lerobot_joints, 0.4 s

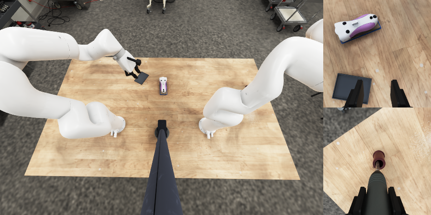R joints -16 9 -36 106 6 67 67, 391 -720 243, 1 0 -100, -86 51 -1, 32. L joints 63 -22 -52 144 13 54 -105, 388 184 170, -17 -44 -88, -94 35 0, 40. Camera -104 1 782, 36 0 -93, 1 -100 0
{"right_j1.pos": -16.2, "right_j2.pos": 8.6, "right_j3.pos": -35.8, "right_j4.pos": 105.9, "right_j5.pos": 6.1, "right_j6.pos": 66.8, "right_j7.pos": 66.5, "right_grip.pos": 36, "left_j1.pos": 62.8, "left_j2.pos": -21.7, "left_j3.pos": -51.7, "left_j4.pos": 144.0, "left_j5.pos": 13.5, "left_j6.pos": 54.2, "left_j7.pos": -104.9, "left_grip.pos": 45}

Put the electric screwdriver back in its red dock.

{"right_j1.pos": -16.7, "right_j2.pos": 10.9, "right_j3.pos": -35.3, "right_j4.pos": 111.9, "right_j5.pos": 8.0, "right_j6.pos": 58.8, "right_j7.pos": 64.8, "right_grip.pos": 22, "left_j1.pos": 62.7, "left_j2.pos": -21.7, "left_j3.pos": -51.7, "left_j4.pos": 144.0, "left_j5.pos": 13.4, "left_j6.pos": 54.2, "left_j7.pos": -104.9, "left_grip.pos": 44}
